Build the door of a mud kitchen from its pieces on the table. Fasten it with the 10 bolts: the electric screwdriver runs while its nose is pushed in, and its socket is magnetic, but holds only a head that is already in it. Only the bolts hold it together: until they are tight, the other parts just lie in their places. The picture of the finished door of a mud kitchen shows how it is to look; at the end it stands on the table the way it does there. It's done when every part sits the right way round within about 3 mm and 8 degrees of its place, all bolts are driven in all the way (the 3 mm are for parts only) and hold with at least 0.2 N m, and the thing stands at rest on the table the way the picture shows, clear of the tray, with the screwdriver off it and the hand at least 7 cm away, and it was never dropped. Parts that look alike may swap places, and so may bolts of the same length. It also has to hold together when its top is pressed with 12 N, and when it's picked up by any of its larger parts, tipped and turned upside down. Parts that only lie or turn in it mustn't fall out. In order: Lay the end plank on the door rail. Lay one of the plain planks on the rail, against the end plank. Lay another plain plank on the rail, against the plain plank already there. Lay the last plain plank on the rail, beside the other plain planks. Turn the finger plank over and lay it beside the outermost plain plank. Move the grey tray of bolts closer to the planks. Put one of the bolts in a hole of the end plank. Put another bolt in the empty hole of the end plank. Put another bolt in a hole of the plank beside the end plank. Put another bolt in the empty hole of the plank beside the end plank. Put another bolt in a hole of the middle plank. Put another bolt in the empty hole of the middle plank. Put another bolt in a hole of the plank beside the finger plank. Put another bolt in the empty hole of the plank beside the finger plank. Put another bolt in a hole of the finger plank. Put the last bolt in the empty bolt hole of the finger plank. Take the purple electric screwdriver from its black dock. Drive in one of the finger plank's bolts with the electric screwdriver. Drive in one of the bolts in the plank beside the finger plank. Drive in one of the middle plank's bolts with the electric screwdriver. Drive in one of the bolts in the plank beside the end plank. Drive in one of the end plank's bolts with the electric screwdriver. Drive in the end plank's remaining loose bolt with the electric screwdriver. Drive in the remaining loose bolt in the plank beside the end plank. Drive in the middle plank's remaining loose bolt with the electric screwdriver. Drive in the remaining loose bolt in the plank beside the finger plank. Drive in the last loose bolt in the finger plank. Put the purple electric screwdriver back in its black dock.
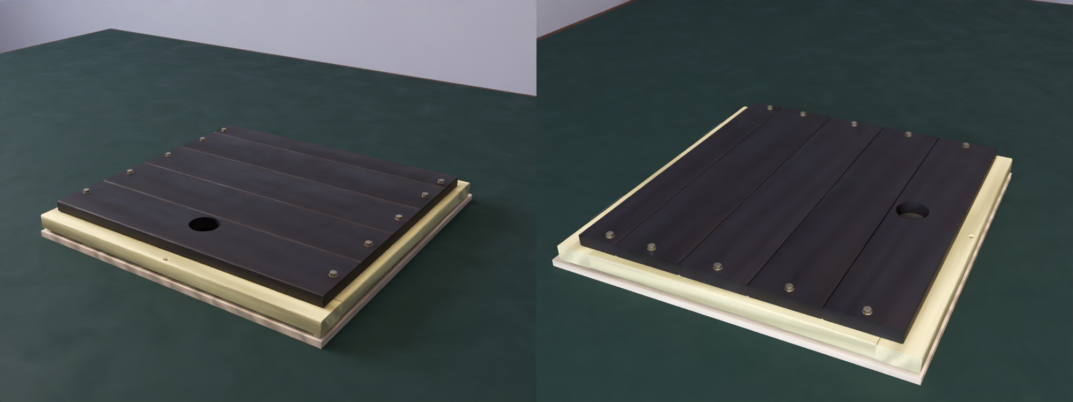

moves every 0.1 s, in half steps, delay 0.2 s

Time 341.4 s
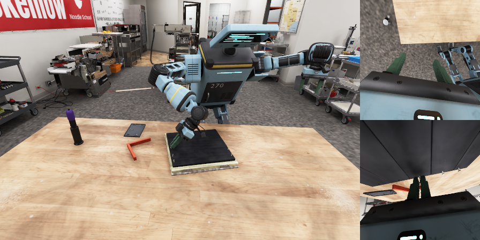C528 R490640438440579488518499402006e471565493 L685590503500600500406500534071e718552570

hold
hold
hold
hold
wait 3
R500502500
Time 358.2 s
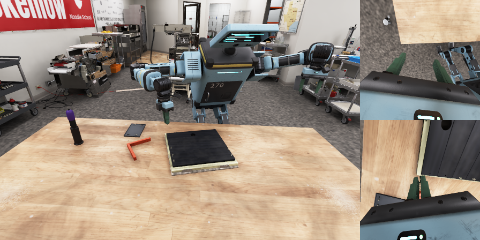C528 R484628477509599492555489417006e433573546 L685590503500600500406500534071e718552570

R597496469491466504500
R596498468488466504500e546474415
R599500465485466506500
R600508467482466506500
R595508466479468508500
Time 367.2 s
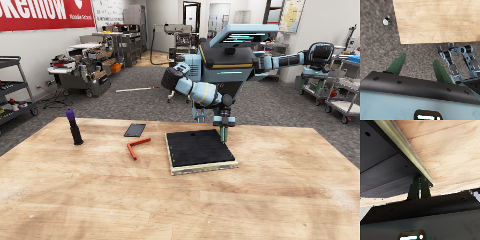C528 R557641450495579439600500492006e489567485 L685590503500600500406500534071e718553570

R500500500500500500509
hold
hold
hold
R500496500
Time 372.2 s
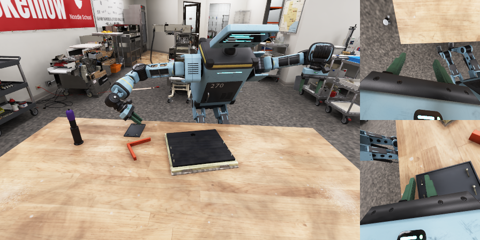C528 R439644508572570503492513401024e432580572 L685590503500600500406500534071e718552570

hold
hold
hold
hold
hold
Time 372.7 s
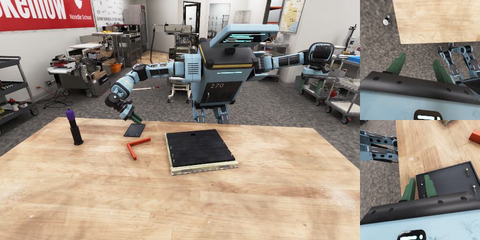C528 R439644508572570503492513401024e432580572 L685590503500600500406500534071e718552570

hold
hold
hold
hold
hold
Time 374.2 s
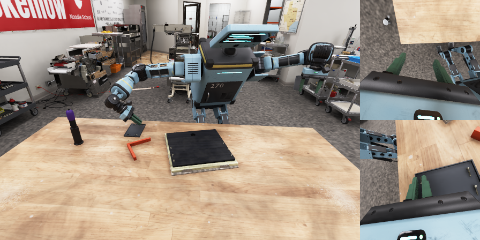C528 R438646508572570504493513401010e432580570 L685590503500600500406500534071e718552570

R500510500
R500510500
R500500500
hold
hold
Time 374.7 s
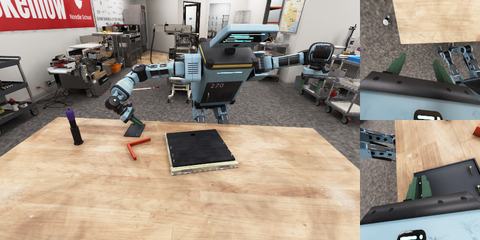C528 R438648508572570504494512401010e432580569 L685590503500600500406500534071e718552570

hold
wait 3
R500500500500500500490
hold
hold
hold
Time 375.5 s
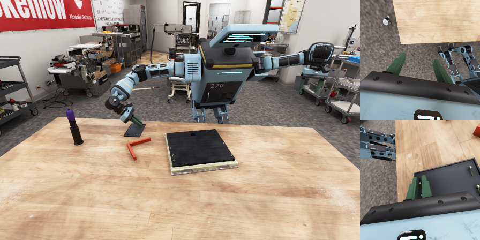C528 R438648508572570504494513401006e432580569 L685590503500600500406500534071e718552570

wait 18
R500500500
R500496500
R500488500
R502476499498500501500
R505466496496498505500
R512460489493496510500
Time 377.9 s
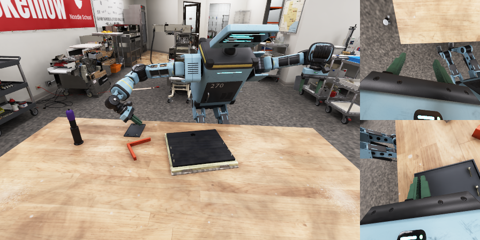C528 R438646508571570504494512401006e432580570 L685590503500600500406500534071e718552570

R522458479489494516500
R532462469484492522500
R539468458480488527500
R547476449477486532500
R551482444473484538500
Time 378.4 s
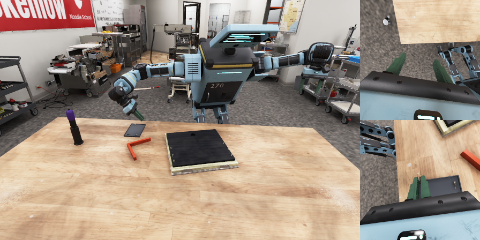C528 R444636503560580500498501400006e432580575 L685590503500600500406500534071e718552570

R551486441475484539500
R551488441476482541500e497502470
R551490441477482542500
R551492441480482543500
R551494441483480543500
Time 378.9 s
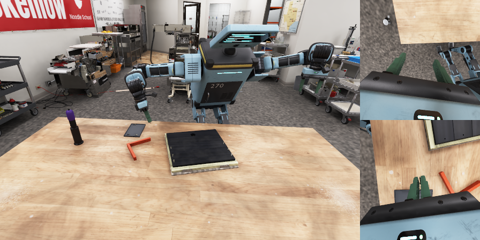C528 R458632487528595487518482403006e432579572 L685590503500600500406500534071e718552570

R551496441483480543500
R551498444484482545500
R549500445487482545500
R549502443489480546500
R548504444491482544500
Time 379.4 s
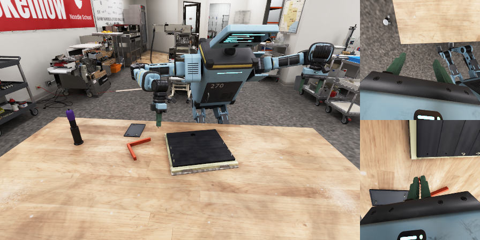C528 R472631472491596473543479412006e432575553 L685590503500600500406500534071e718552570

R546508448491484544500
R542512453493486540500
R535518461494488532500e551484411
R527522470495490524500
R517520480499494516500
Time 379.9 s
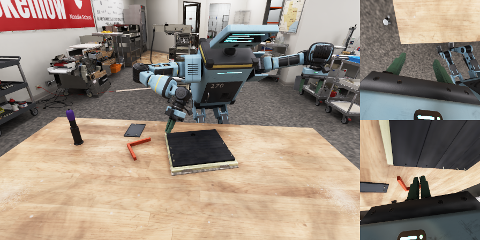C528 R484633458460584463562494421006e442570523 L685590503500600500406500534071e718552570

R508520491502498509500e523494470
R505516496
R502510499
hold
hold
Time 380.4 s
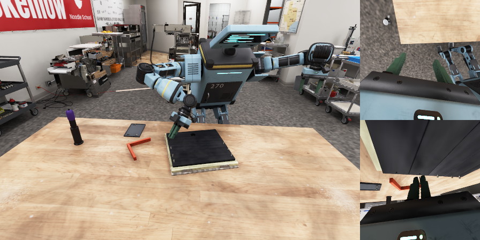C528 R487638454453579460565500424006e450567511 L685590503500600500406500534071e718553570

hold
R500500500
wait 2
R500500500498500501500
hold
R500502500
R500506500
R502508499
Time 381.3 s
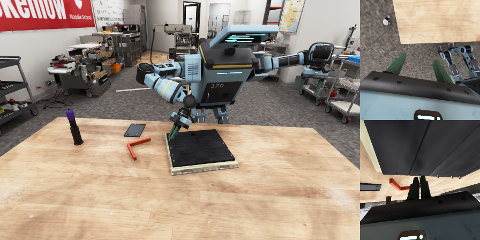C528 R487638454453578460565500424006e450568511 L685590503500600500406500534071e718553570

R502508499
R500508500e505492494
R500510500
R500506500
hold
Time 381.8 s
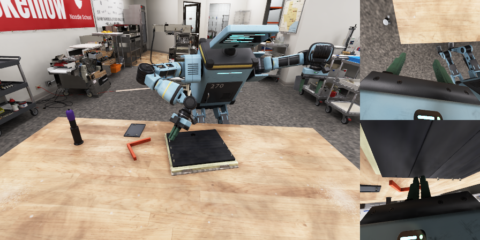C528 R487640454453578460565500424006e451567510 L685590503500600500406500534071e718553570

hold
hold
hold
hold
hold
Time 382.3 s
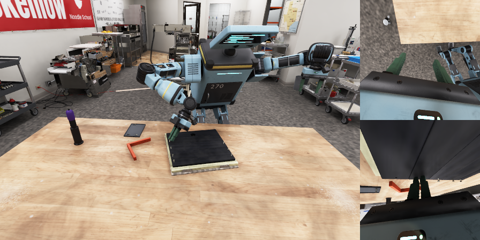C528 R487641454453578460565500424006e452567510 L685590503500600500406500534071e718553570

hold
hold
hold
hold
hold
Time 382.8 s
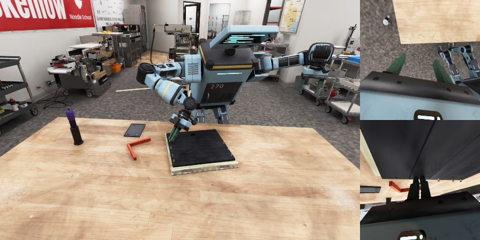C528 R487641454453578460565500424006e452567510 L685590503500600500406500534071e718553570

hold
hold
hold
hold
hold
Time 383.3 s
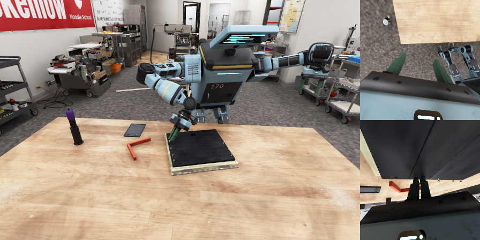C528 R487641454453578460565500424006e452567510 L685590503500600500406500534071e718553570

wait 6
R500500500500500500514
R500500500500500500509
hold
hold
hold
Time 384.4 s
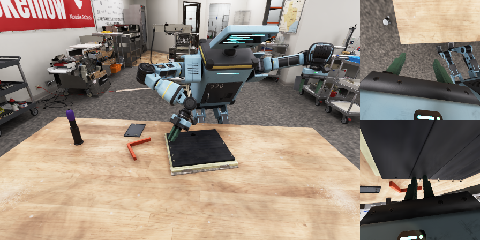C528 R487641454453578460565500424015e452567510 L685590503500600500406500534071e718553570

R500498500
R500492500
R500482500
R498472501499502498500
R494464502496510495500
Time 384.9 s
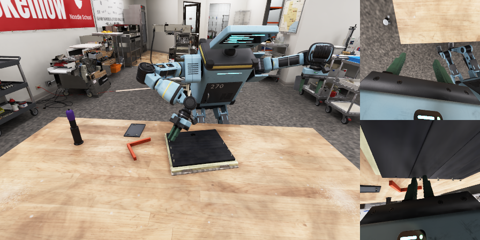C528 R487640454453578460565500424015e451567510 L685590503500600500406500534071e718553570

R489462506492518493500
R485466506487528490500
R480474510482538486500
R474482512478548484500
R471492514477554482500
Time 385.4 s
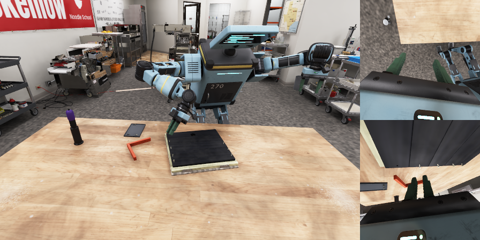C528 R485631455452579462551489414015e449564513 L685590503500600500406500534071e718553570

R469498516474556482500e484516519
R469500516472556483507
R469500516472556483500
R471500514471554484504
R469502516471556484500
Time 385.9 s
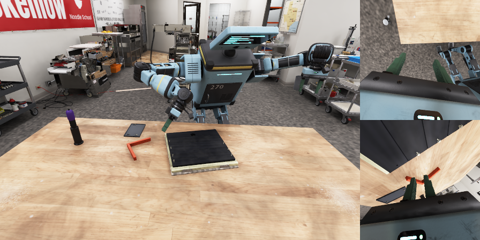C528 R477629459447579469500463407022e445567518 L685590503500600500406500534071e718554570

R469502516471556484500
R471502514469556486500
R472502516469556488500
R470502517470556490500
R469502516468556491500
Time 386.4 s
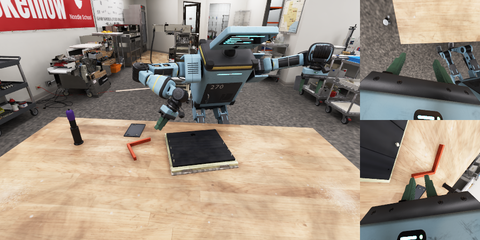C528 R469630463443579475450444434024e442569523 L685590503500600500406500534071e718554570

R469504516467554490500
R471504514466554491500
R471504514467556493500
R469506516468556494500
R469506516466554495500
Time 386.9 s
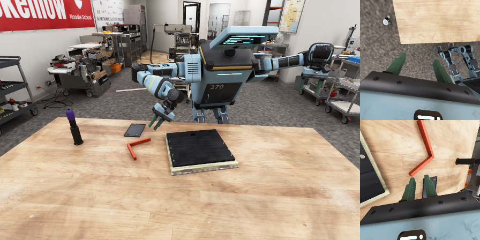C528 R461630467439578482423437488024e439570528 L685590503500600500406500534071e718554570

R468504514465554497500
R471506514465554497500
R471506514465554497500
R471508514463554498500
R471508514462552499500
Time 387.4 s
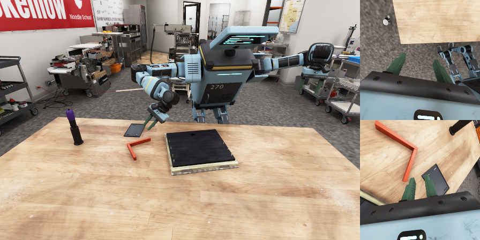C528 R452632471436576490429447547024e437572532 L685590503500600500406500534071e718554570

R469508516463552501500
R470508517463554501500
R471510514461552502500
R469510516461552505500
R469512516462550503500
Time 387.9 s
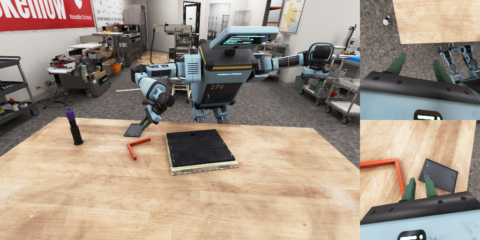C528 R444634476433574496464472589024e436574536 L685590503500600500406500534071e718554570

R472516513462548503500
R477520512468542504500
R480524510474534505500
R486526508480524503500
R491526504488514501500
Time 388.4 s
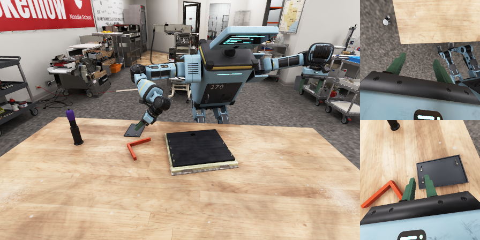C528 R437639479430571502507504600024e435575539 L685590503500600500406500534071e718554570

R497522502494508499500
R500516500
R500510500500500500500
hold
hold
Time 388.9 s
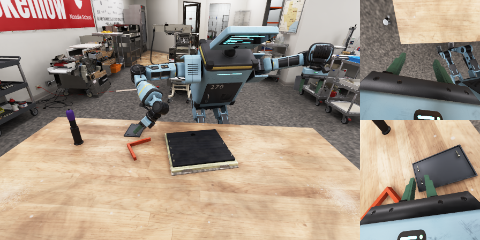C528 R435644480429571504517512598024e435575538 L685590503500600500406500534071e718554570

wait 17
R500502500500498500489
R500506500503492500500
R500508500503486500500
R499508498503486500500
R497508500503490500500
